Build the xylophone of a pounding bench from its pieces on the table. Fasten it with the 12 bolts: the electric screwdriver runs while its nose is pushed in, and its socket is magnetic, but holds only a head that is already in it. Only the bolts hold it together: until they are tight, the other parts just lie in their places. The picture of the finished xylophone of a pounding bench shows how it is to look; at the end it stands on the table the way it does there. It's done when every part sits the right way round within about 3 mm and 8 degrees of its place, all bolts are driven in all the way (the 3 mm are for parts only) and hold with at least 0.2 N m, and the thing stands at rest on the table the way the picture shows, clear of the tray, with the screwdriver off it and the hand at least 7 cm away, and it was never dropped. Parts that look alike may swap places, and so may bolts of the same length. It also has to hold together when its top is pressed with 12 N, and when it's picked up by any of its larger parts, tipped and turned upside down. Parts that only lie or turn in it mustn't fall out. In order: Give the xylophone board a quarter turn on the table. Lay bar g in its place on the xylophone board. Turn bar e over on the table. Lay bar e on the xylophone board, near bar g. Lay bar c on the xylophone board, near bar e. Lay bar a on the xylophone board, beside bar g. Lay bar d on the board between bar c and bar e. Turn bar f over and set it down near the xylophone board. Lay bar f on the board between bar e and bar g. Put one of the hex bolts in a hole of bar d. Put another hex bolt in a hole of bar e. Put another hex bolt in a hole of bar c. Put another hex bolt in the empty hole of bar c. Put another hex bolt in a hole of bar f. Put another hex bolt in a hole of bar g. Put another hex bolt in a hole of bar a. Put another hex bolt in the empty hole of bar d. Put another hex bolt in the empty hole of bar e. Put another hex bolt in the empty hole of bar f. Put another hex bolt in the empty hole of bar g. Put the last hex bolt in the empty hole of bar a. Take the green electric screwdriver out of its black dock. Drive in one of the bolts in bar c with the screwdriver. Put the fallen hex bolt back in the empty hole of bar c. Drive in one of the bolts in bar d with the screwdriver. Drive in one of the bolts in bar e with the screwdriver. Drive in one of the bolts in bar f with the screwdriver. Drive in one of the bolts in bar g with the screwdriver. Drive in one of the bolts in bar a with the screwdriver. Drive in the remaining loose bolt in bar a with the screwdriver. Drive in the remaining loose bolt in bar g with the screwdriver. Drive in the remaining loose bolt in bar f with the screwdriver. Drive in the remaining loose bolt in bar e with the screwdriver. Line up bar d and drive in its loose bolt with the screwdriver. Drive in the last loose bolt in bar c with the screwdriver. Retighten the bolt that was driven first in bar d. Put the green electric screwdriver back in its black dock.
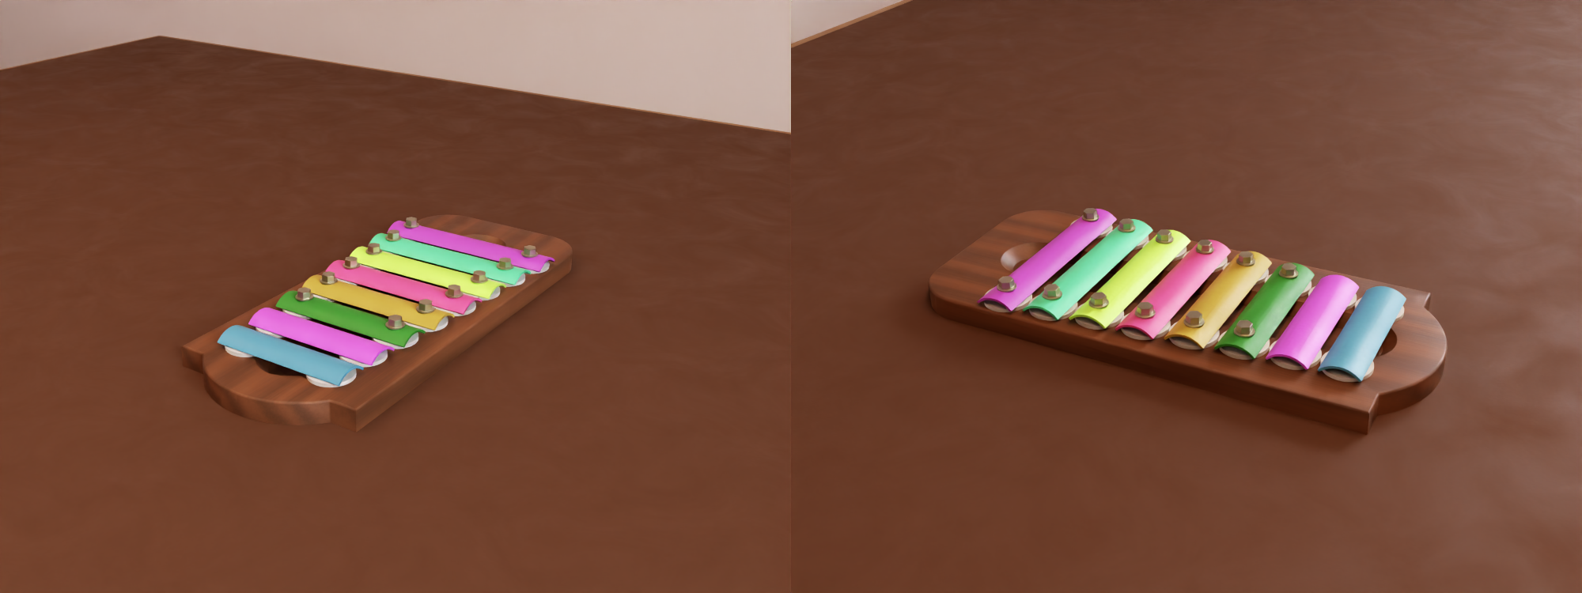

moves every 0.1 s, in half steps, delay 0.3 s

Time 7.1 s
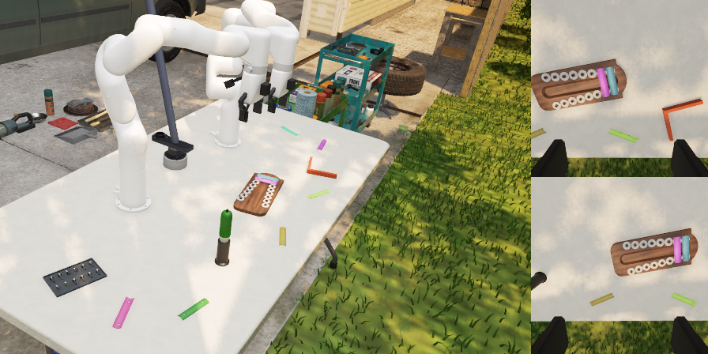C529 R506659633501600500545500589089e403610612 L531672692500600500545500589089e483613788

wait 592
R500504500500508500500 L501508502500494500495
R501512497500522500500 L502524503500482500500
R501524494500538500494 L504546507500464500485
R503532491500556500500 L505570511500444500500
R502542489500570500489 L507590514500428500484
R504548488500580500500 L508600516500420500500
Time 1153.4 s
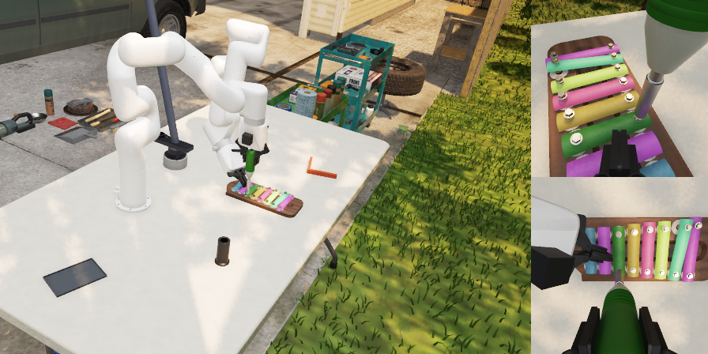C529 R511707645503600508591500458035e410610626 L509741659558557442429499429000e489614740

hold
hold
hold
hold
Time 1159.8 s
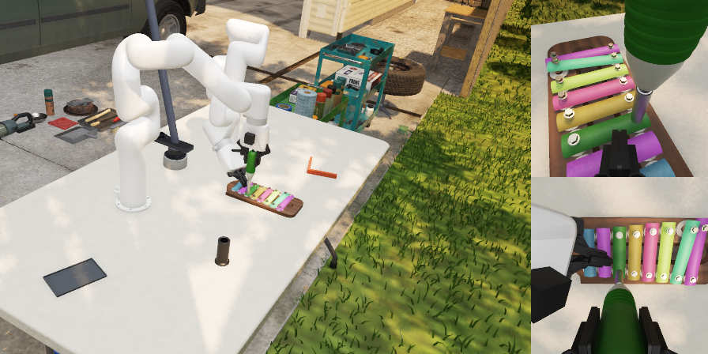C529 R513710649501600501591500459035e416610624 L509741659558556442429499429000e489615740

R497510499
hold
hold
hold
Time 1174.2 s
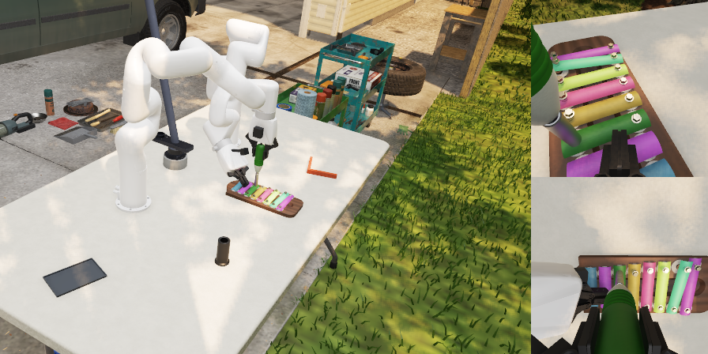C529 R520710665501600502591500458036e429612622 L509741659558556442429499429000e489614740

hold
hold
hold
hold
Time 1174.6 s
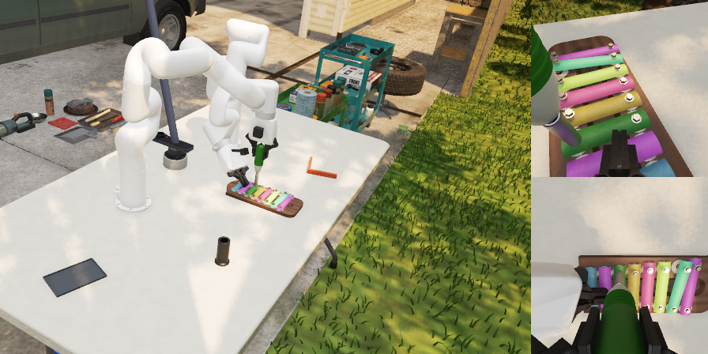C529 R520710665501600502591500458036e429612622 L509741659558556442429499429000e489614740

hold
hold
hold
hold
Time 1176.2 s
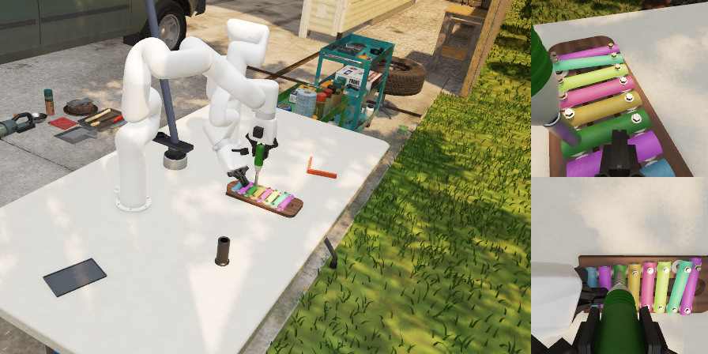C529 R520710665501600502591500458036e429612622 L509741659558556442429499429000e489614740

hold
hold
hold
hold
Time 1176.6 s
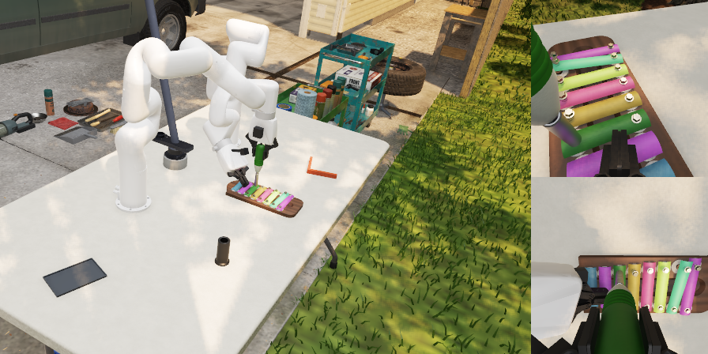C529 R520710665501600502591500458036e429612622 L509741659558556442429499429000e489614740

hold
hold
hold
hold
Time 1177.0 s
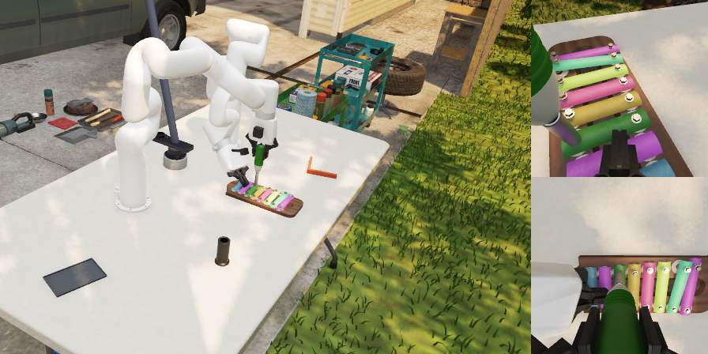C529 R520710665501600502591500458036e429612622 L509741659558556442429499429000e489614740

hold
hold
hold
hold
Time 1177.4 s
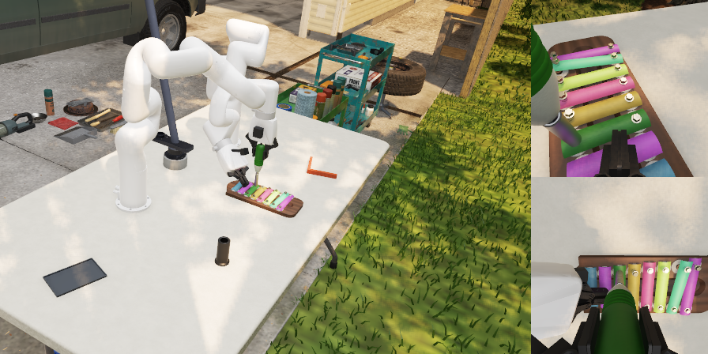C529 R520710665501600502591500458036e429612622 L509741659558556442429499429000e489614740

hold
hold
hold
hold
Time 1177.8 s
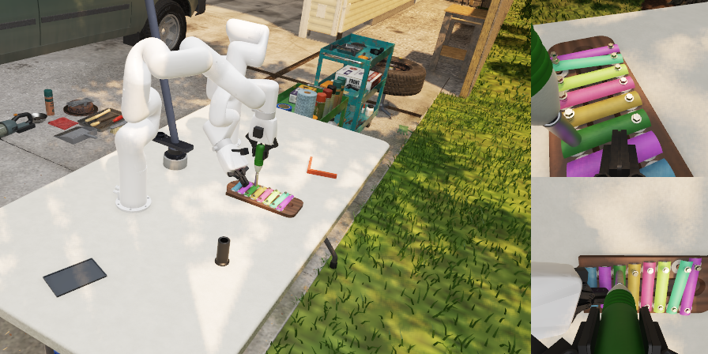C529 R520710665501600502591500458036e429612622 L509741659558556442429499429000e489614740

hold
hold
hold
hold
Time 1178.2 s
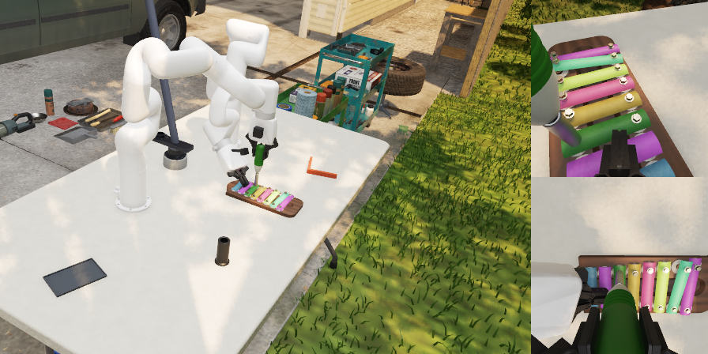C529 R520710665501600502591500458036e429612622 L509741659558556442429499429000e489614740

hold
hold
hold
hold
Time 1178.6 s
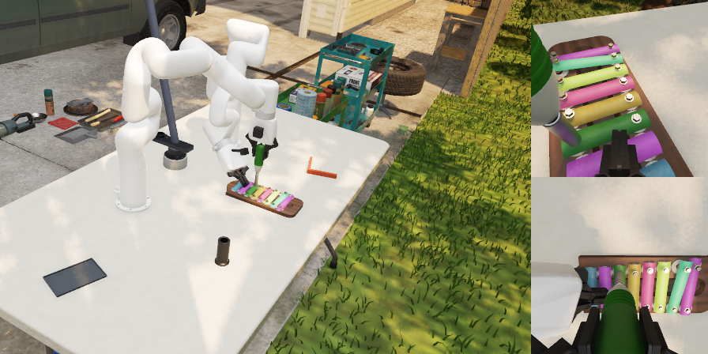C529 R520710665501600502591500458036e429612622 L509741659558556442429499429000e489614740

hold
hold
hold
hold
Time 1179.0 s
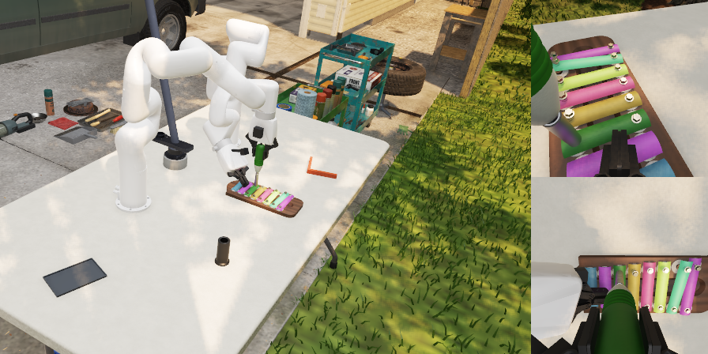C529 R520710665501600502591500458036e429612622 L509741659558556442429499429000e489614740

hold
R499500498
R499488498
R499480498502500499500
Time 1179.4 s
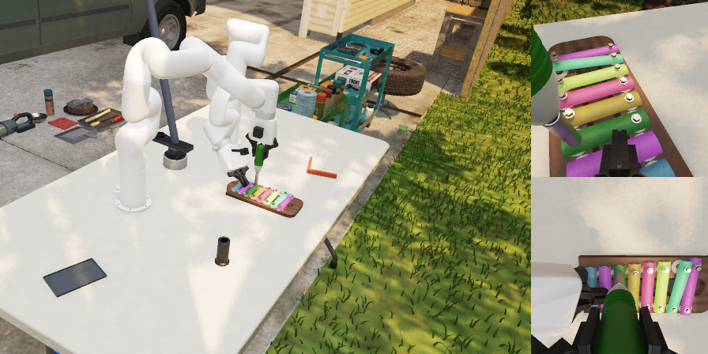C529 R520710665501600502591500458036e429612622 L509741659558556442429499429000e489614740

R501476497
R508474487506500498500
R512484475511500495500
R514496467514502493500
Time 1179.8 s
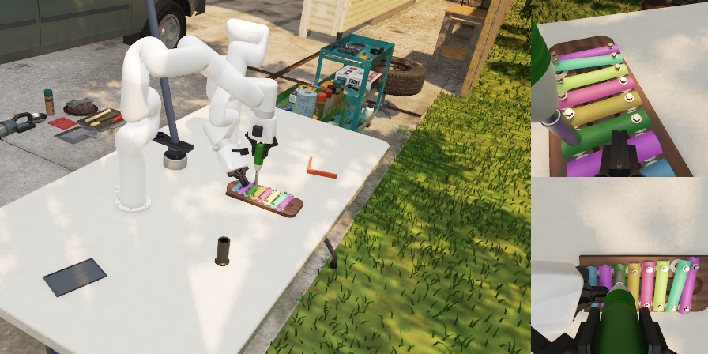C529 R519708665502600502591499459036e427612622 L509741659558556442429499429000e489614740

R513498470516500492500
R513500470514500493500
R513500472513500494500
R507500486
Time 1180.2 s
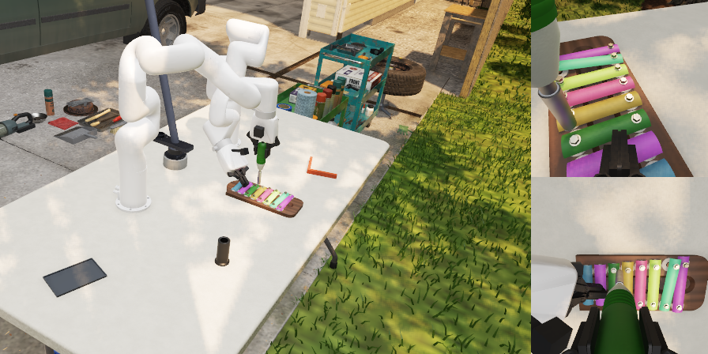C529 R522706660505599510591499458036e423611622 L509741659558556442429499429000e489614740

hold
hold
hold
hold
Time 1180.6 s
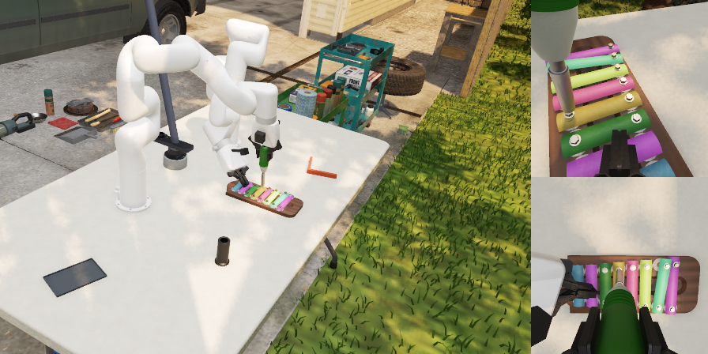C529 R524706656509598518591499459036e421611622 L509741659558557442429499429000e489614740

hold
hold
hold
hold
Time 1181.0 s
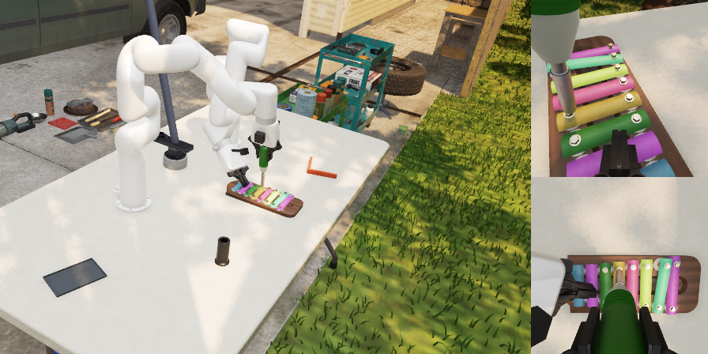C529 R524706656509598517591499459036e421611622 L509741659558557442429499429000e489614740

hold
R500500500502500499500
R500504500
R499506498
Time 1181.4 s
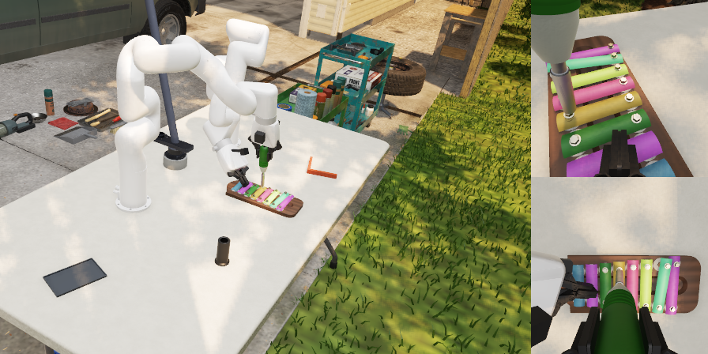C529 R524706656509598517591499459036e421611622 L509741659558557442429499429000e489614740

R500504500
hold
R499502503
hold
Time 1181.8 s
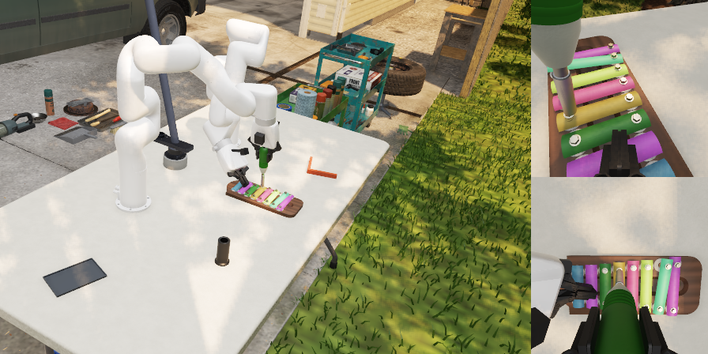C529 R523708655509598518591499459036e421611622 L509741659558557442429499429000e489614740

R499502503498500501500
R501502504
R501502504498500501500
R502502503498500501500
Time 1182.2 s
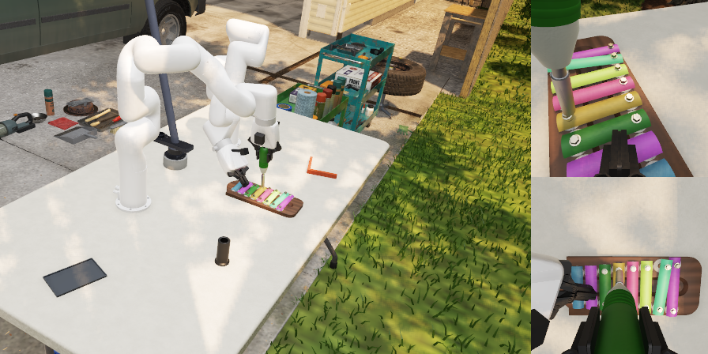C529 R524708656509598518591499458036e421611622 L509741659558557442429499429000e489614740

R502502503498500501500
R502502503498500501500
hold
R502502503498500501500
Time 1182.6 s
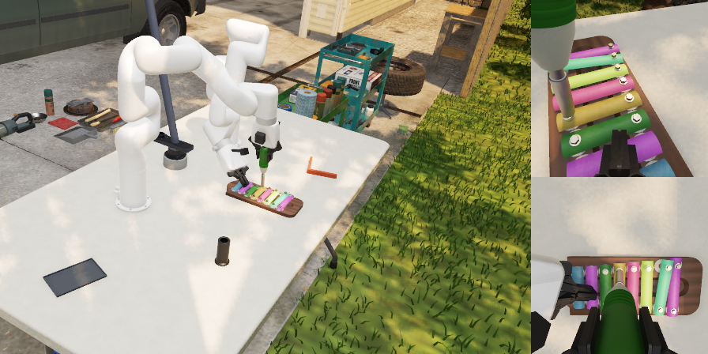C529 R524708657508598517591500459036e423611622 L509741659558557442429499429000e489614740

R502502503
R502502503497500499500
R501502504
hold
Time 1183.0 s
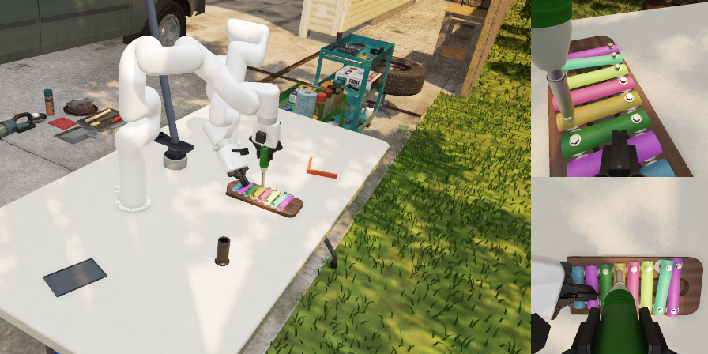C529 R524707657507599516591500459036e424611621 L509741659558557442429499429000e489614740

R501502502498500501500
R501502502
R502502503498500501500
R501502504
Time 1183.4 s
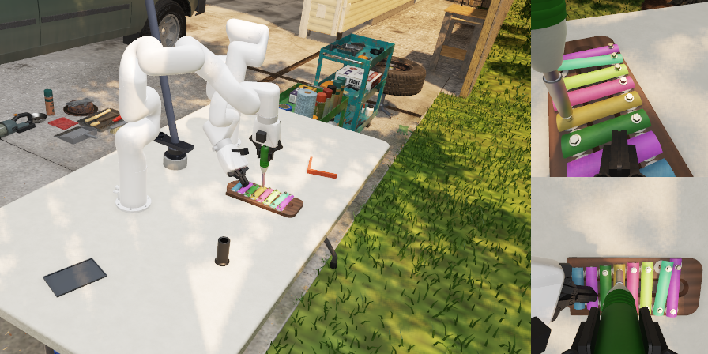C529 R525707658507599515591499459036e424611621 L509741659558556442429499429000e489614740

R501500504498500501500
R501502504498500501500
R502502506498500501500
hold
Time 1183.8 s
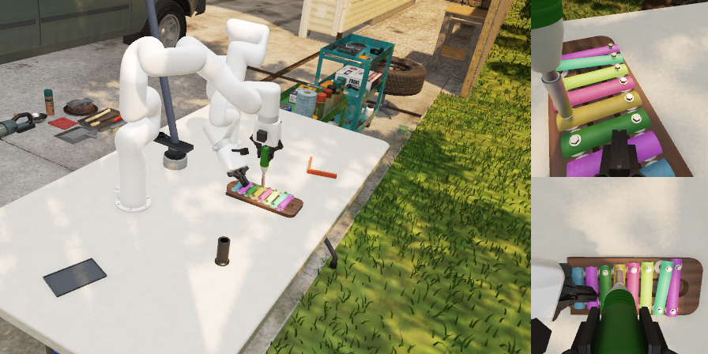C529 R525707658506599513591500458036e425611621 L509741659558556442429499429000e489614740

R501500504500500500500
R501500504500500500500
R502502506498500501500
R503502505
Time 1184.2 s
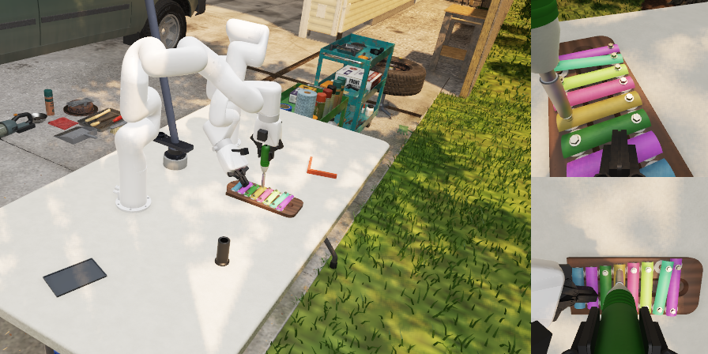C529 R525707659506599512591500458036e426612621 L509741659558556442429499429000e489614740

R503502505
hold
R502502506500500500500
R502502506
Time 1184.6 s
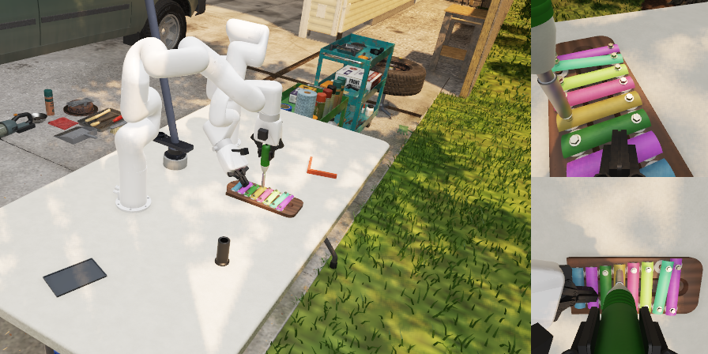C529 R525707660505599510591500458036e427612621 L509741659558556442429499429000e489614740

R502502506500500500500
R504504509498500501500
R506504513495500503500
R507502514493500504500
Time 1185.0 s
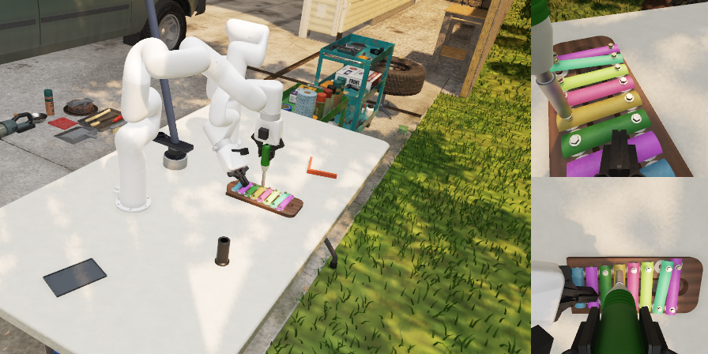C529 R526707660504600508591499458036e429612621 L509741659558556442429499429000e489614740

R507502514492500503500
R506504513493500504500
R507504510493500504500
hold
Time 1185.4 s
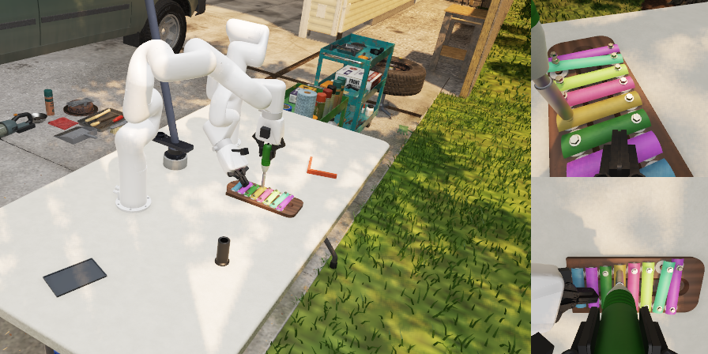C529 R527708663501600502591500458036e433613620 L509741659558556442429499429000e489614740

R501504502
hold
R500504500
hold
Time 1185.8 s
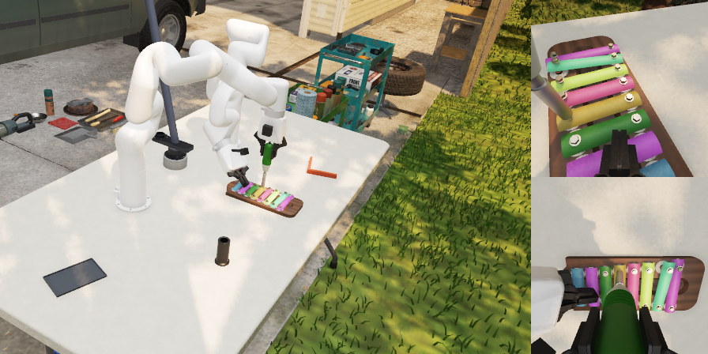C529 R528708664499600498591500458036e437615620 L509741659558556442429499429000e489614740

hold
R498502497503500498500
R496500493505500497500
R496500491505500497500
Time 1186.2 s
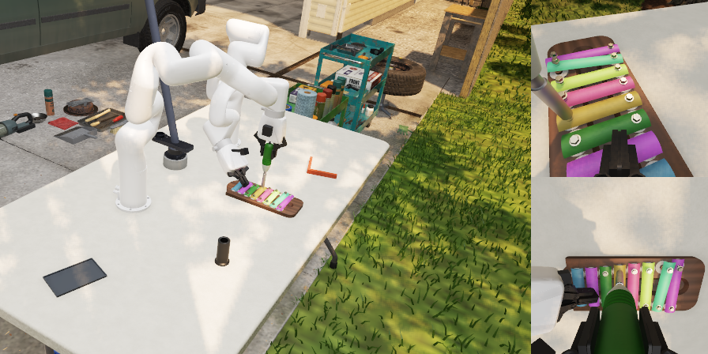C529 R528708664499600498591500458036e437615620 L509741659558556442429499429000e489614740

R496498491505500497500
R497500492
R498502494502500499500
R501506497
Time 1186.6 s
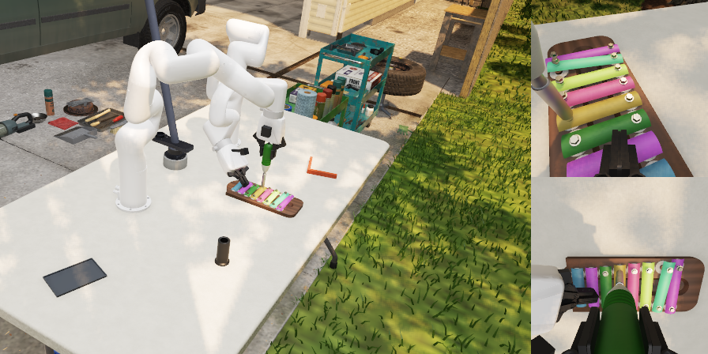C529 R527708663501600501591500458036e435614620 L509741659558556442429499429000e489614740

R501508497500500500500
R500510500
hold
R499508498
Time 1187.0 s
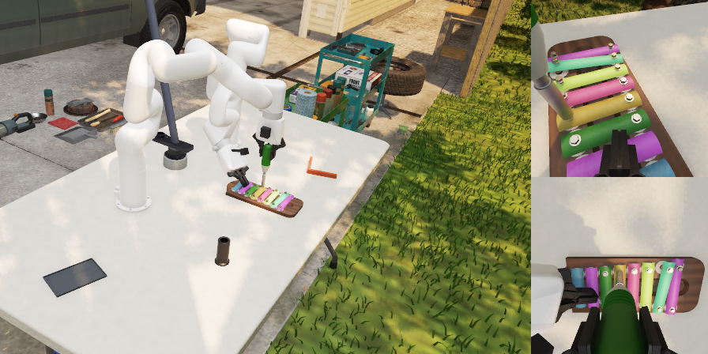C529 R527708663501600503591500458036e433614620 L509741659558557442429499429000e489614740

hold
R499510498
hold
R499510498
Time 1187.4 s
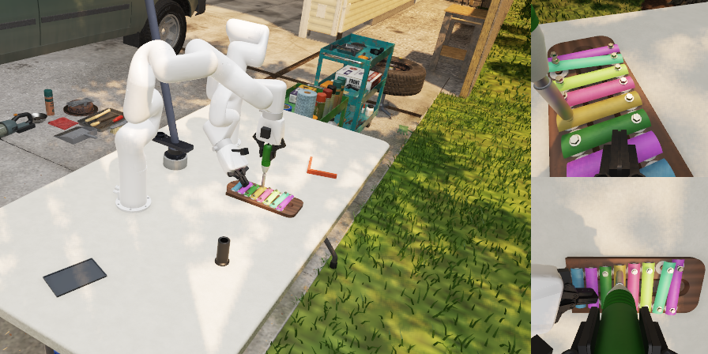C529 R527709663501600502591500458036e434614620 L509741659558556442429499429000e489614740

R499510498
hold
R499510498
R499510498
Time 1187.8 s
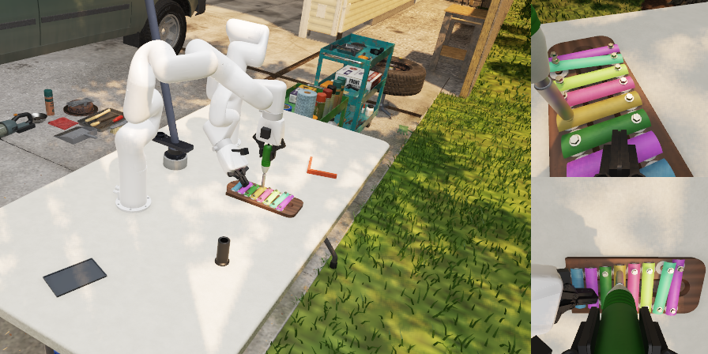C529 R527709663501600502591500458036e434614620 L509741659558556442429499429000e489614740

R499512498
hold
R499512498
hold
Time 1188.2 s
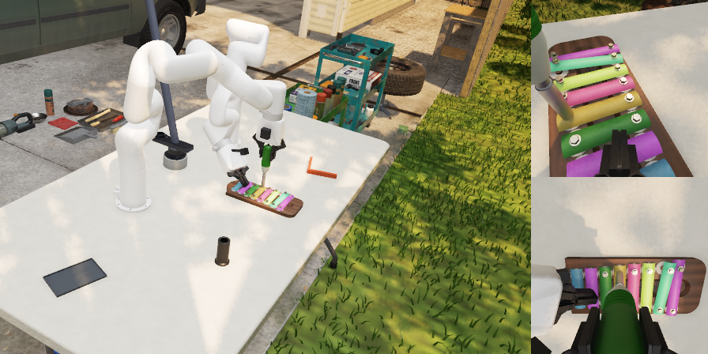C529 R527709663501600503591500458036e434614620 L509741659558556442429499429000e489614740

hold
R499512498
hold
R499512498
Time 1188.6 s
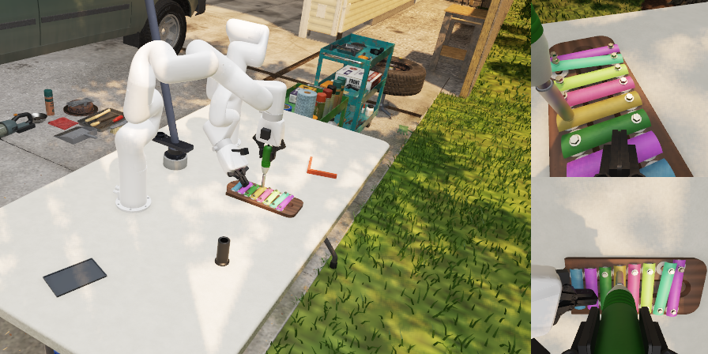C529 R527710663501600503591500458036e434614620 L509741659558556442429499429000e489614740

hold
R499512498
hold
hold
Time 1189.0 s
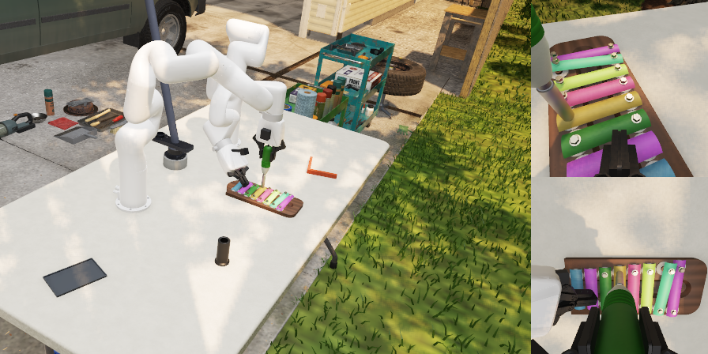C529 R527710663501600503591500458036e434614620 L509741659558556442429499429000e489614740

hold
hold
hold
hold
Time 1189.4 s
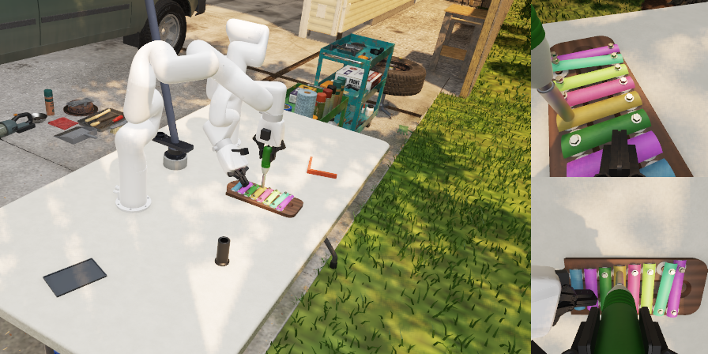C529 R527710663501600503591500458036e435614620 L509741659558556442429499429000e489614740

hold
R499512498
hold
hold
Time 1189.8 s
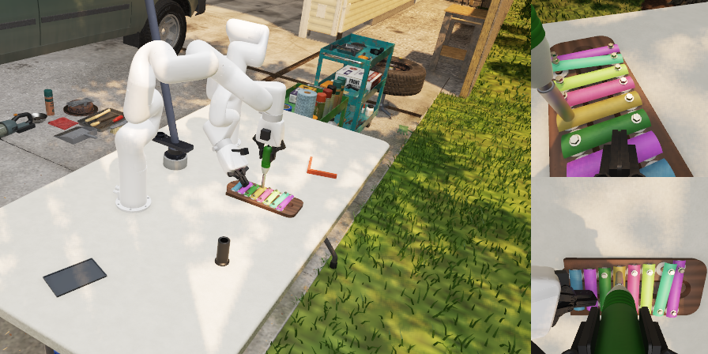C529 R527710663501600503591500458035e434614620 L509741659558556442429499429000e489614740

hold
hold
hold
hold
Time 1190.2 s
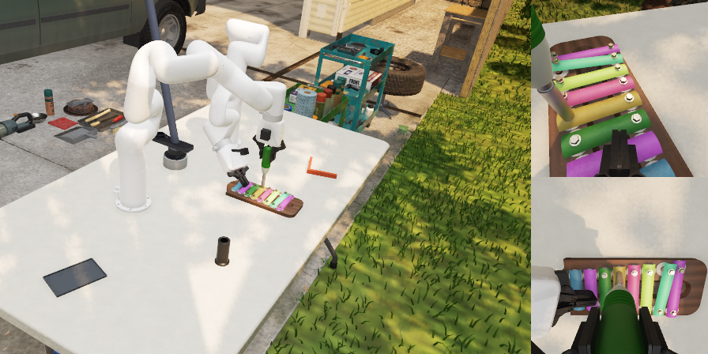C529 R527710663501600503591500458035e435614620 L509741659558556442429499429000e489615740

hold
hold
hold
hold
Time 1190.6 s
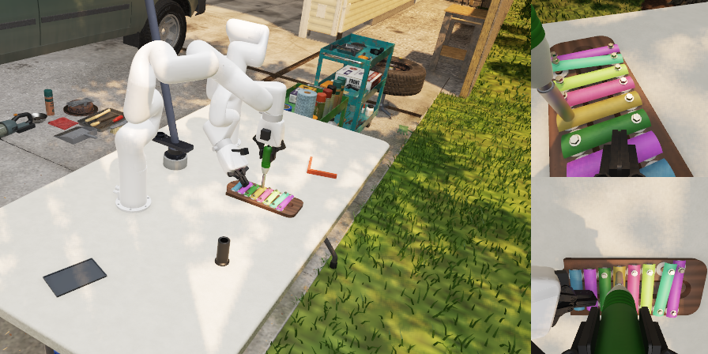C529 R527710663501600503591500458035e435614620 L509741659558556442429499429000e489615740

hold
hold
hold
hold
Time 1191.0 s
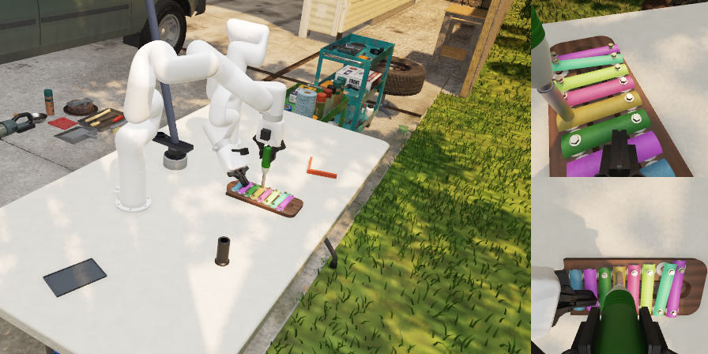C529 R527710663501600503591500458035e435614620 L509741659558556442429499429000e489615740

hold
hold
hold
hold
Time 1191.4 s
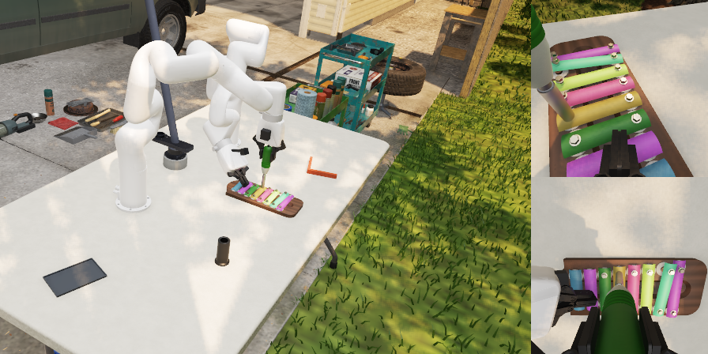C529 R527710663501600503591500458035e435614620 L509741659558556442429499429000e489615740

hold
hold
hold
hold
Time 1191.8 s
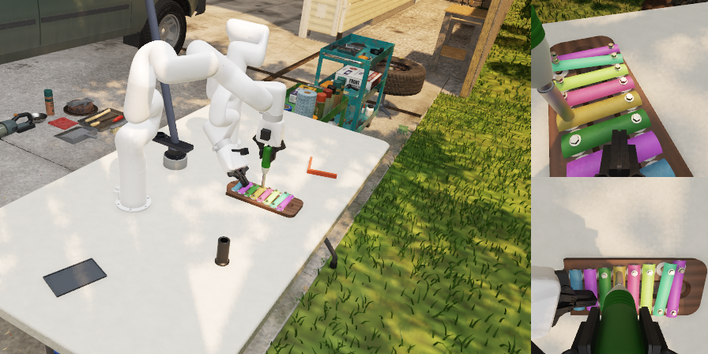C529 R527710663501600503591500458035e435614620 L509741659558556442429499429000e489615740

hold
hold
hold
hold
